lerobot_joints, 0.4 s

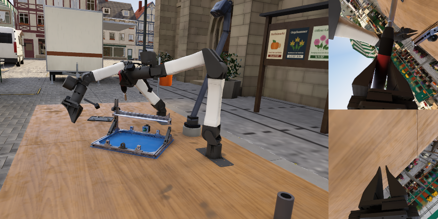R joints 1 45 64 42 72 32, 596 -217 53, 46 31 -83, 33 81 48, 13. L joints 50 0 109 -10 90 40, 362 -105 273, 63 -76 -16, 52 57 -64, 31. Camera 655 1112 408, -39 -90 -21, -92 39 5
{"right_j1.pos": 1.0, "right_j2.pos": 44.8, "right_j3.pos": 63.8, "right_j4.pos": 42.1, "right_j5.pos": 72.3, "right_j6.pos": 32.2, "right_grip.pos": 18, "left_j1.pos": 50.0, "left_j2.pos": -0.4, "left_j3.pos": 109.4, "left_j4.pos": -9.5, "left_j5.pos": 89.8, "left_j6.pos": 40.5, "left_grip.pos": 41}

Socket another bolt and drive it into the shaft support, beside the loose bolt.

{"right_j1.pos": -6.0, "right_j2.pos": 44.3, "right_j3.pos": 64.5, "right_j4.pos": 51.3, "right_j5.pos": 77.7, "right_j6.pos": 27.0, "right_grip.pos": 18, "left_j1.pos": 56.8, "left_j2.pos": 8.9, "left_j3.pos": 107.8, "left_j4.pos": -13.8, "left_j5.pos": 92.3, "left_j6.pos": 41.6, "left_grip.pos": 28}
